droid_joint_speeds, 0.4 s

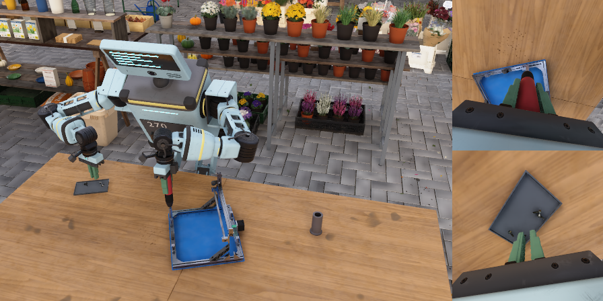R joints 82 67 -64 138 -108 94 82, 346 -274 47, 0 -1 -100, -25 -97 1, 12. L joints 116 36 -75 105 87 -103 157, 507 163 178, 5 1 -100, -100 0 -5, 31. Torso joints 360. Base. Camera 1747 778 1190, -81 -25 -53, -28 96 -2

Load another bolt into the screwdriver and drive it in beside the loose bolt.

[0.02, 0.03, 0.02, -0.09, 0.05, -0.03, 1.25, 0.89, 0.02, 0.01, -0.03, 0.00, 0.01, 0.02, 0.00, 1.00, 0.001, 0.000, 0.000, 0.000]
